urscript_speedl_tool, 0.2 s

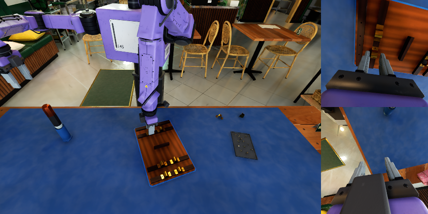R -608 372 565, 0 100 1, -10 1 -100, 60. L -40 589 476, 0 100 0, 34 0 -94, 30. Base. Camera 634, 1 68 74, 100 -2 0

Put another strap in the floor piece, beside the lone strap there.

speedl(in_tool([0.000, 0.000, 0.000, 0.00, 0.00, 0.00]), a=5) # right
rq_move(93) # right
speedl(in_tool([0.024, 0.032, -0.107, 0.00, 0.00, 0.00]), a=5) # left
rq_move(175) # left
set_base([0.000, 0.000, 0.00])
